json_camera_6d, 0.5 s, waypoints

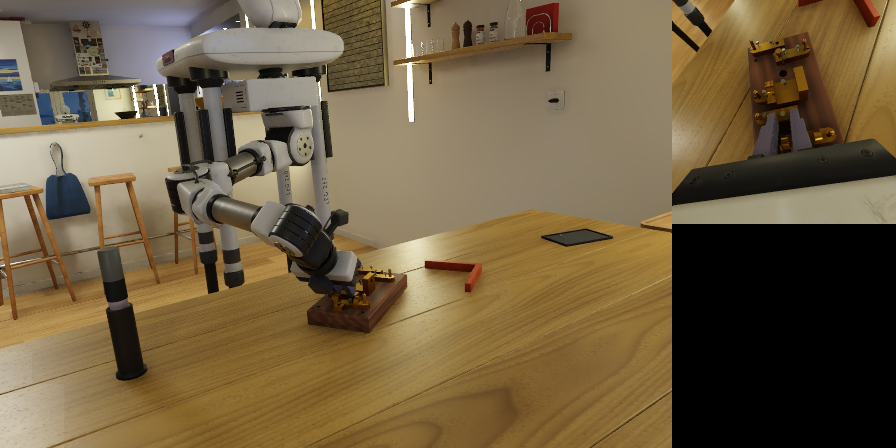R 15 125 927, 35 51 79, 90 4 -43, 17. Base. Camera 399, -7 -97 -24
{"arm": {"position": [0.015, 0.125, 0.927], "rotation": [0.247, -0.859, 0.448, 0.904, 0.038, -0.426], "gripper": 0.017}, "base": [0.000, 0.000, 0.000]}

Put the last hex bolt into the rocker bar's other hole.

{"arm": {"position": [0.015, 0.124, 0.927], "rotation": [0.247, -0.859, 0.448, 0.904, 0.038, -0.426], "gripper": 0.014}, "base": [0.000, 0.000, 0.000]}
